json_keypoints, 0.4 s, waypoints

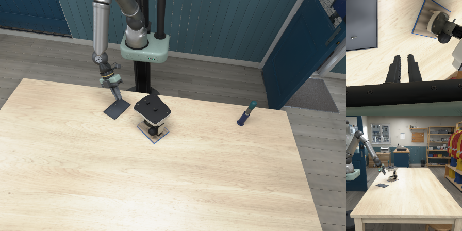R 530 -21 923, 38 38 -84, 20 86 47, 12. Base. Camera 1221 251 1788, -57 4 -82, -7 99 9
{"arm": {"points": [484.2, -65.7, 1024.7, 526.6, -34.3, 915.7, 533.0, -6.8, 930.8]}, "base": [0.0, 0.0, 0.000]}

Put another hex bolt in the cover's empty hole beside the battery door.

{"arm": {"points": [493.0, -84.5, 996.2, 525.6, -71.3, 880.4, 516.9, -41.0, 885.8]}, "base": [0.0, 0.1, 0.000]}
